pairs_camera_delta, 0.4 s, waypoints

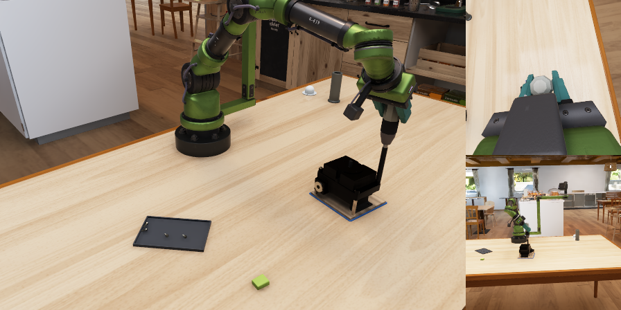R 340 -90 826, 48 42 77, 70 34 -63, 35. Camera 553, 0 -88 -48

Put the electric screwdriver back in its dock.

position x=+0 y=+4 z=+2 rotation rx=+0.0 ry=-0.2 rz=+0.4 grip=-35
